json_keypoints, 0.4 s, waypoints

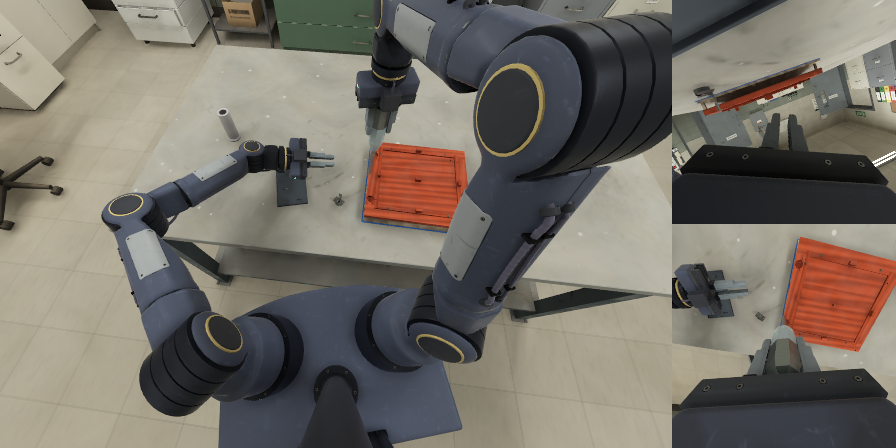R 472 -176 275, 1 1 -100, -2 -100 -1, 34. L 555 -74 87, -2 -97 -22, 90 -12 43, 11. Base. Camera 36 -10 689, 45 -7 -89, -16 -99 0
{"right": {"points": [471.1, -177.2, 394.7, 472.3, -149.4, 274.9, 471.4, -203.4, 274.6]}, "left": {"points": [557.5, 42.5, 113.5, 568.8, -76.3, 93.2, 540.8, -72.6, 79.8]}, "base": [0.0, 0.0, 0.000]}

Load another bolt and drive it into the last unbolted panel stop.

{"right": {"points": [428.8, -194.7, 370.7, 428.8, -183.3, 250.8, 428.4, -204.4, 250.7]}, "left": {"points": [550.9, 58.2, 132.0, 557.9, -54.2, 87.7, 539.9, -42.1, 65.3]}, "base": [-0.1, -0.3, -0.001]}
